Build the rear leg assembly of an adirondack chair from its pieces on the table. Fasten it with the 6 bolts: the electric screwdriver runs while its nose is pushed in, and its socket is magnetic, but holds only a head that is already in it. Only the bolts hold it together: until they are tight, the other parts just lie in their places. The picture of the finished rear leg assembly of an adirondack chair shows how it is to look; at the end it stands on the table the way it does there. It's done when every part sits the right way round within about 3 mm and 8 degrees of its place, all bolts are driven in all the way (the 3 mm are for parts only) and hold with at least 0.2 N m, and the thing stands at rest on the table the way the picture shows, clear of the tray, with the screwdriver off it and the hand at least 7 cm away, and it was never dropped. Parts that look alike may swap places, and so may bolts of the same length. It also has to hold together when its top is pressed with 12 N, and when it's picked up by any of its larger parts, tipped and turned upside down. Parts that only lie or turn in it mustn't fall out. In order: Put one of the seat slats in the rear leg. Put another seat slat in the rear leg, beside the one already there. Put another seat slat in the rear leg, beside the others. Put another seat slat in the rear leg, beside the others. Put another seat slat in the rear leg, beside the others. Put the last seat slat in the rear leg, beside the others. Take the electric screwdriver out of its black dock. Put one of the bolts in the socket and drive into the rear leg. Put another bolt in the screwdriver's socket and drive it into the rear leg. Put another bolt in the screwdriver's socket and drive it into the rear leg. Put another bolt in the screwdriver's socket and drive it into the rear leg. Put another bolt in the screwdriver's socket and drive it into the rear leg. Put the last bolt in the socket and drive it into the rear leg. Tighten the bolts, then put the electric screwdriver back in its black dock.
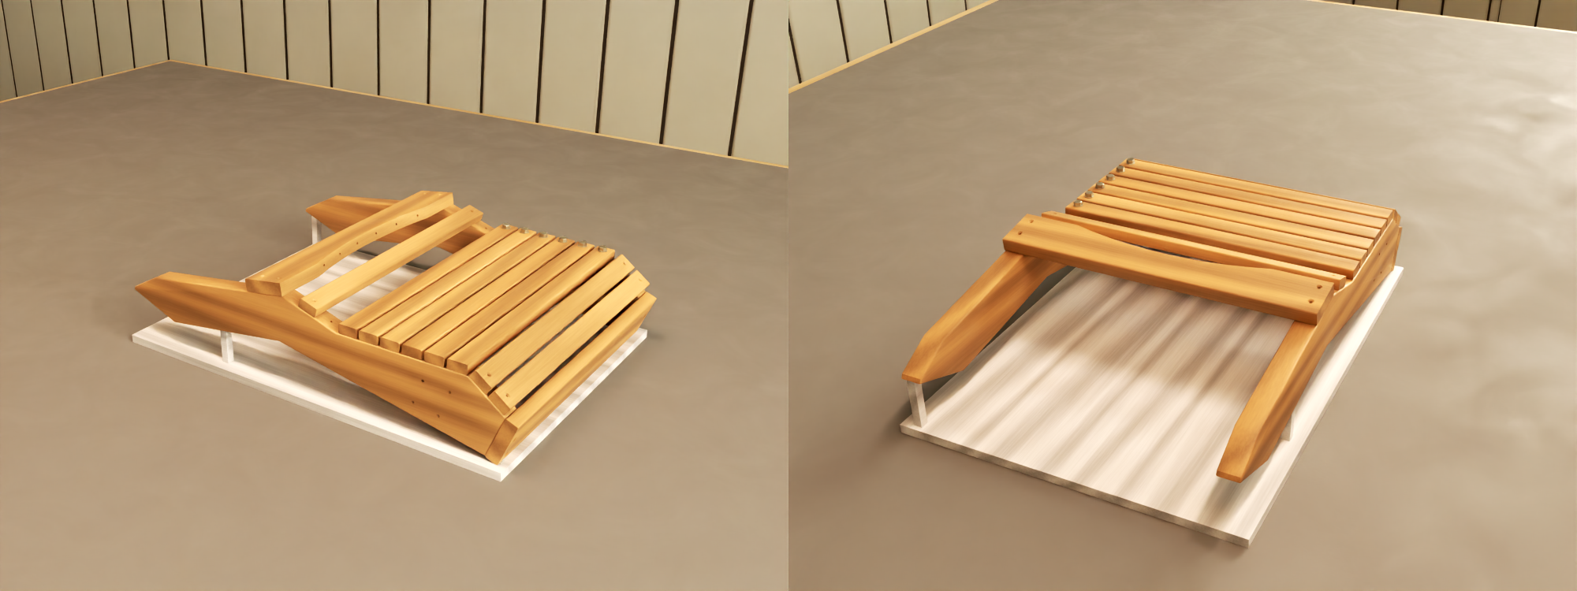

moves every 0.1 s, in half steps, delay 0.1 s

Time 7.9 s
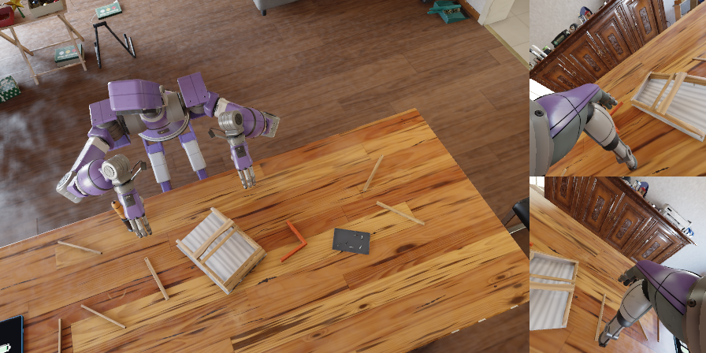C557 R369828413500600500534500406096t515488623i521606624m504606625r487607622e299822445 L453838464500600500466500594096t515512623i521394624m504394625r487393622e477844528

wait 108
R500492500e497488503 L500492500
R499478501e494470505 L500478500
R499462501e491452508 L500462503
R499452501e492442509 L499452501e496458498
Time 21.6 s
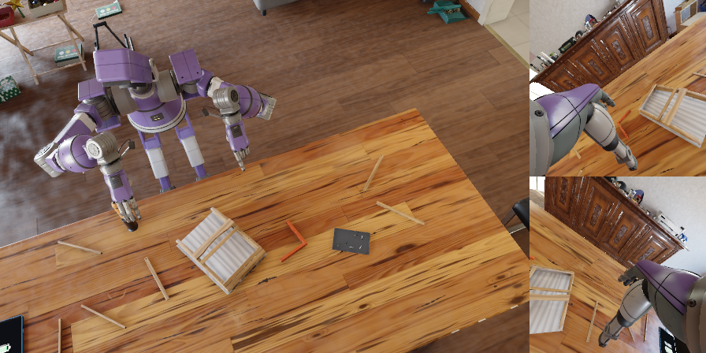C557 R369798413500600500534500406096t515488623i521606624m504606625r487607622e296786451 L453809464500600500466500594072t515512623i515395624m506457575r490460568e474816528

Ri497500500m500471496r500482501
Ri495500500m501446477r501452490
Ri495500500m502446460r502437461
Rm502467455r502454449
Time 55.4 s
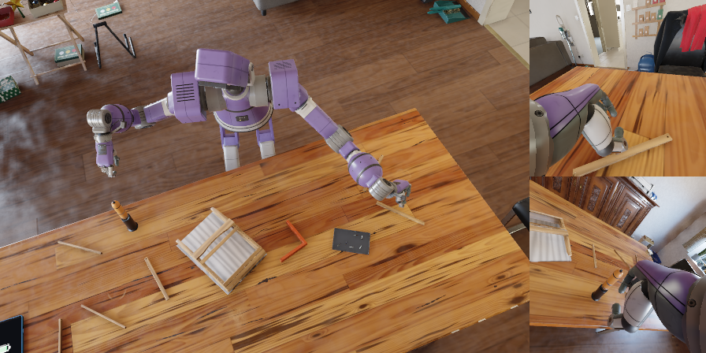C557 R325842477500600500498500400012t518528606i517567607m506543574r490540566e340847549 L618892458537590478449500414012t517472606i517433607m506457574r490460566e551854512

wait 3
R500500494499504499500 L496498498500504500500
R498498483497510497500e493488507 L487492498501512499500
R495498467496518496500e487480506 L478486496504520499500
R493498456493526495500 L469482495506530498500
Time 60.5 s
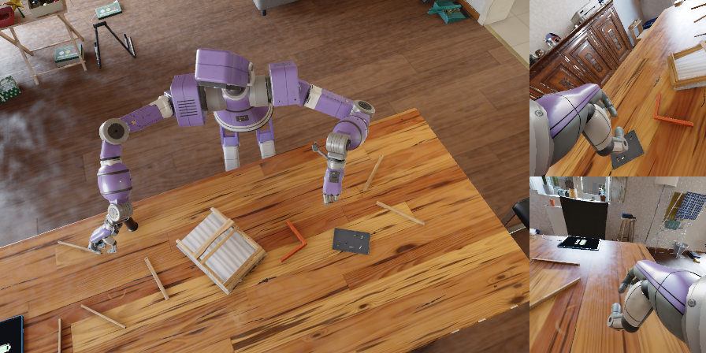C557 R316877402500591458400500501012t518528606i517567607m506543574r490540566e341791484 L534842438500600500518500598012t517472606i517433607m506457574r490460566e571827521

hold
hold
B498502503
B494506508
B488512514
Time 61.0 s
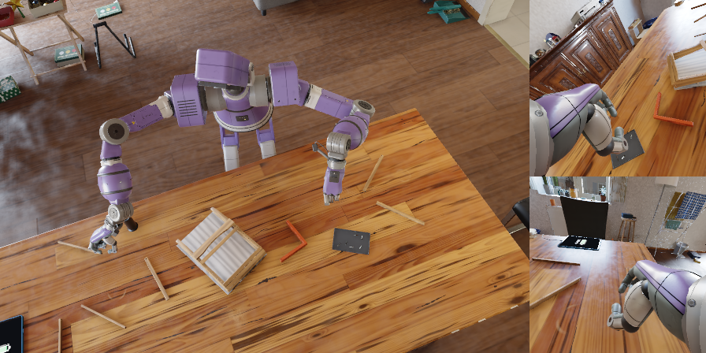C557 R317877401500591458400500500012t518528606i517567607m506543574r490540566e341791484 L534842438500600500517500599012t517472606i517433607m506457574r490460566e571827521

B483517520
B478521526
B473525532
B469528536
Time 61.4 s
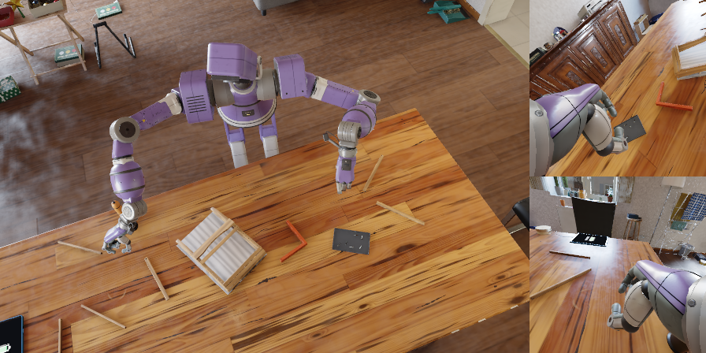C557 R337877402503591458400500493012t518528606i517567607m506543574r490540566e355791486 L550842455500600500510500600012t517472606i517433607m506457574r490460566e581827541

B467531540
B463534544
B461536547
B460537548
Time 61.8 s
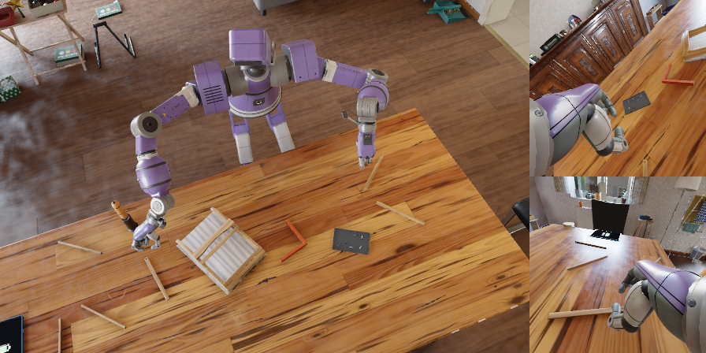C557 R368877405508591459402500481012t518528606i517567607m506543574r490540566e376791491 L574843484500600500497500600012t517472606i517433607m506457574r490460566e593827573

B460537548
R499502499 B459537549
B459536548
B461535545
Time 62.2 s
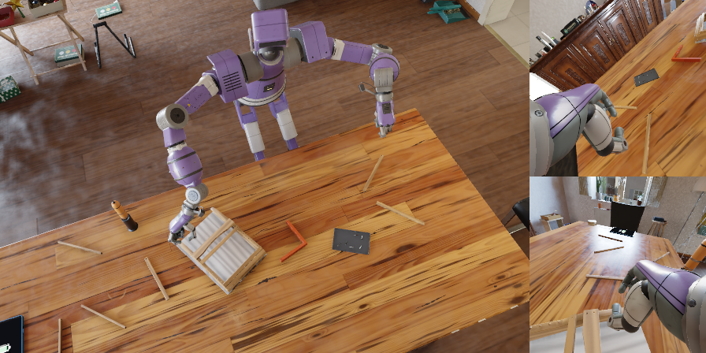C557 R399877413513591460405500469012t518528606i517567607m506543574r490540566e393791497 L593843516500600500485500599012t517472606i517433607m506457574r490460566e601827602

B464533542
B466532541
B470528536
B474524532
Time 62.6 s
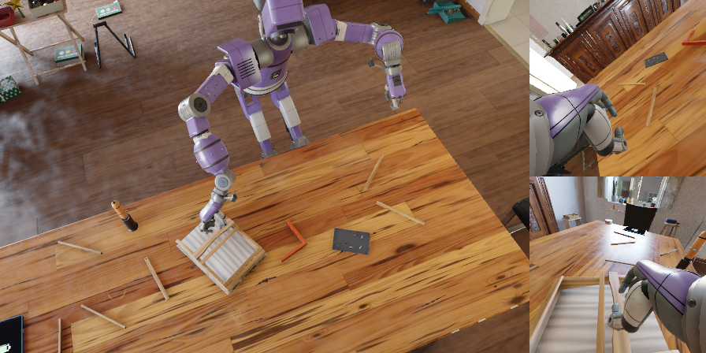C557 R428877424518591462409500458012t518528606i517567607m506543574r490540566e413791507 L608842550500600500473500596012t517472606i517433607m506457574r490460566e605827637

B479520526
B484516521
B489511514
B494506508
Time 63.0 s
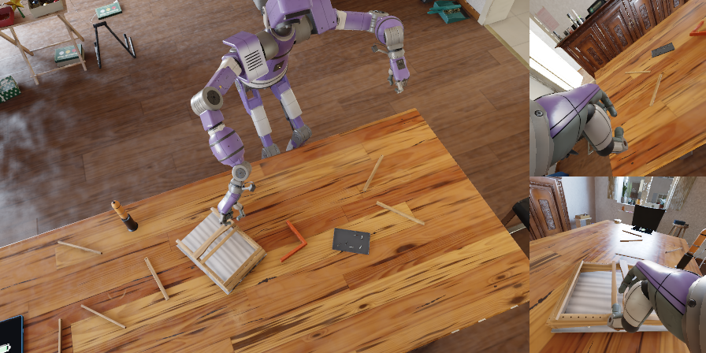C557 R444877432521591463413500451012t518528606i517567607m506543574r490540566e424791514 L615842570500600500466500594012t517472606i517433607m506457574r490460566e606827659

B499503504
B505506509
B511511518
B517518530
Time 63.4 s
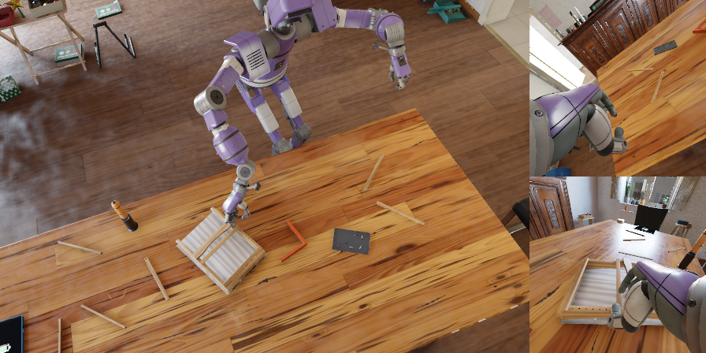C557 R452877431522590464414501448012t518528606i517567607m506543574r490540566e431791514 L619842575500600500463500593012t517472606i517433607m506457574r490460566e608827665

B521524539
B525530547
B529534552
B532537558
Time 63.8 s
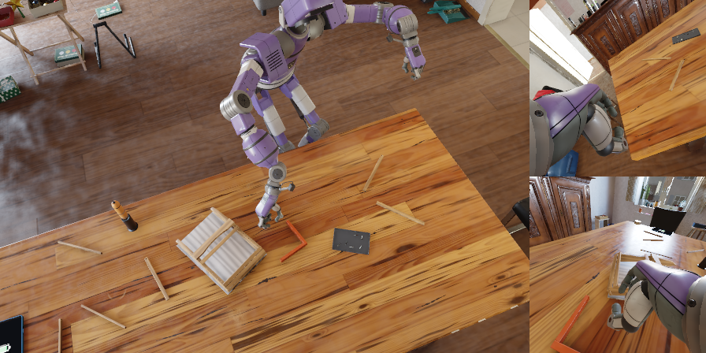C557 R487877428526591466420500440012t518528606i517567607m506543574r490540566e452791508 L637842589500600500454500589012t517472606i517433607m506457574r490460566e615827675

B533538561
B533540563
B533539562
B532537559
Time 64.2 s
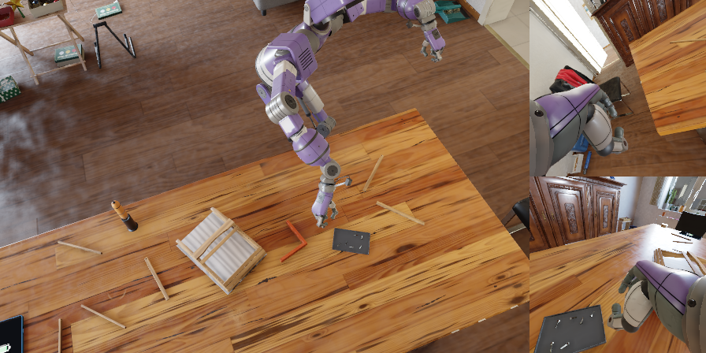C557 R550877431532591472434500425012t518528606i517567607m506543574r490540566e505791503 L666843618500600500437500578012t517472606i517433607m506457574r490460566e628827700

B530535557
B527532551
B524527543
B520522535
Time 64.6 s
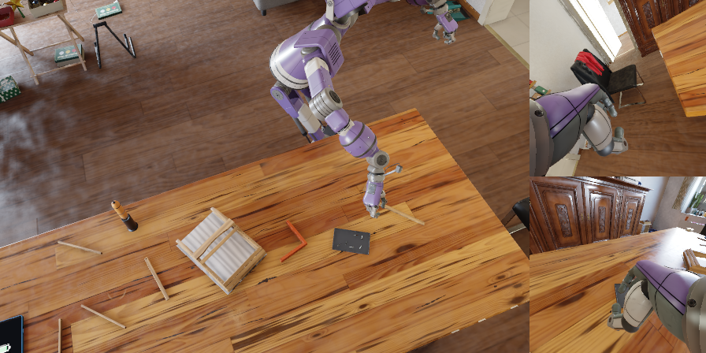C557 R592877440535591477444500417012t518528606i517567607m506543574r490540566e533791505 L681843641500600500427500569012t517472606i517433607m506457574r490460566e632827715

B513515524
B508509515
hold
hold
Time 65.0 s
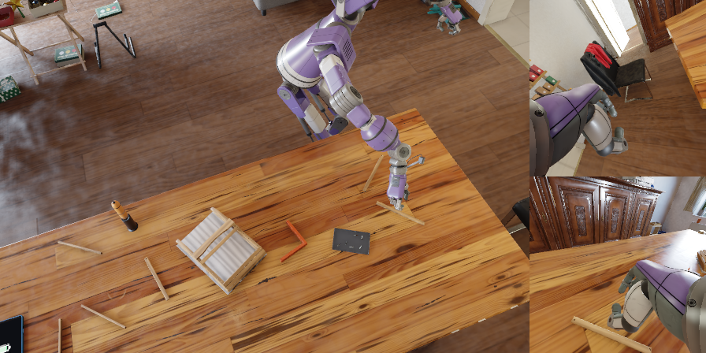C557 R612877446536591479450500414012t518528606i517567607m506543574r490540566e552791508 L688843653500600500423500564012t517472606i517433607m506457574r490460566e634827726

hold
hold
hold
hold
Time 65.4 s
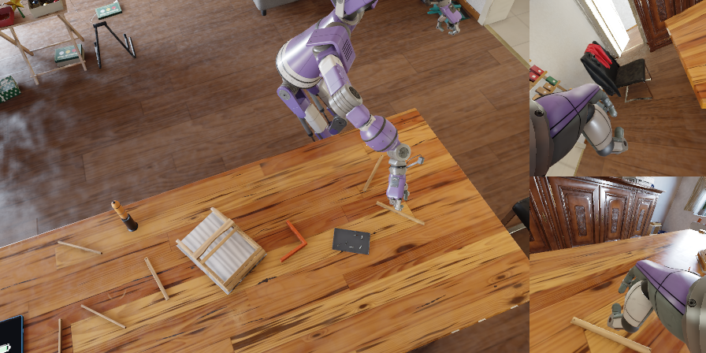C557 R611877446537591479450500414012t518528606i517567607m506543574r490540566e552791508 L688842652500600500423500564012t517472606i517433607m506457574r490460566e634827726

hold
hold
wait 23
R496496498
R489490497500498503500
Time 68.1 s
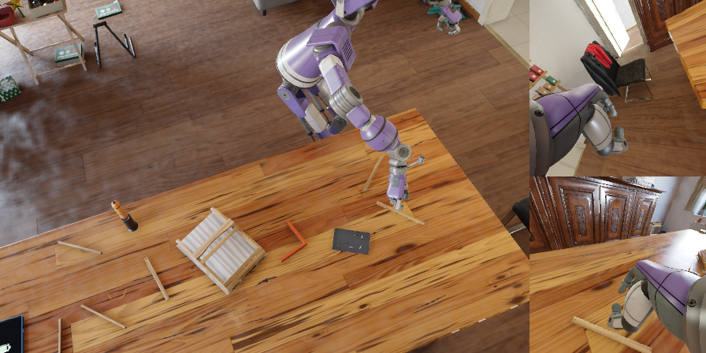C557 R611877446537591479450500414012t518528606i517567607m506543574r490540566e552791508 L688842652500600500423500564012t517472606i517433607m506457574r490460566e634827726

R480484496501496507500
R472478496502496509500
R465474497504494510500
R459472499503490513500
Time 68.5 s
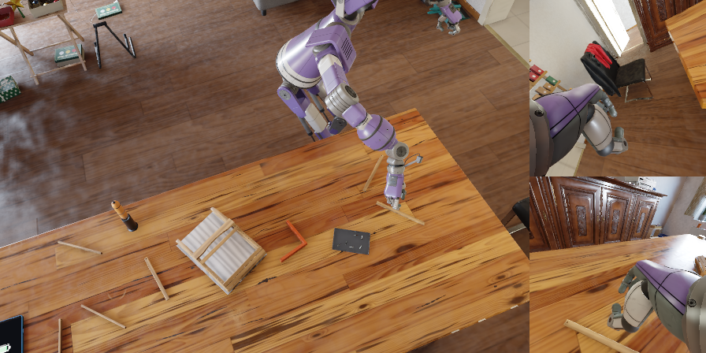C557 R606873445533592480452499412012t518528606i517567607m506543574r490540566e548790508 L688842652500600500423500564012t517472606i517433607m506457574r490460566e634827726

R453474504506488516500
R451474509509486516500
R454478517512484516500e430510503
R456484529515478516500
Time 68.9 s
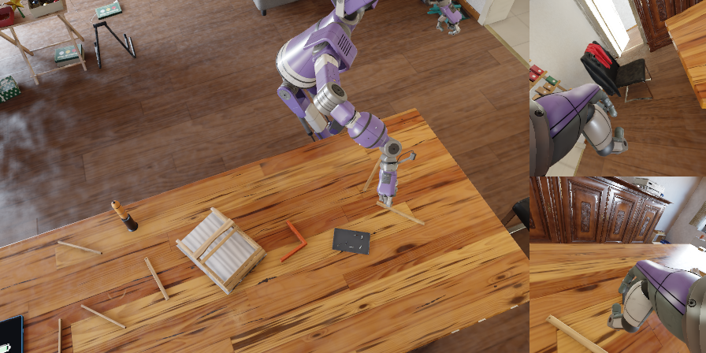C557 R595867447523597489462499408012t518528606i517567607m506543574r490540566e534789508 L688842652500600500423500564012t517472606i517433607m506457574r490460566e634827726

R464490538516472515500
R474498550519466512500
R488500559521462511500
R503502567519456510500
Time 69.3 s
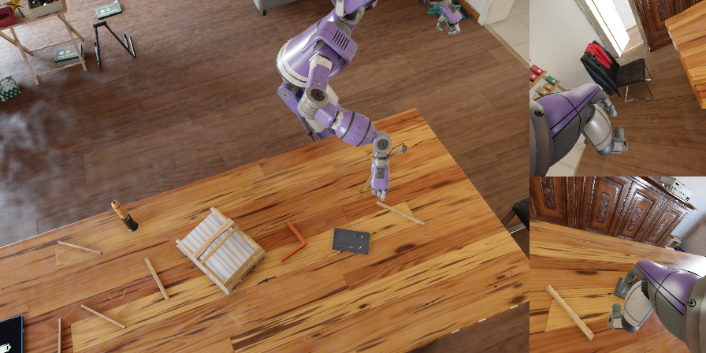C557 R589866457515599505483508402012t518528606i517567607m506543574r490540566e520796510 L688842652500600500423500564012t517472606i517433607m506457574r490460566e634826726

R520502576518448508500
R533500586518442505500e477564507
R546492590515438502500e490572506
R556484590510434499500e502578506 Le500500500
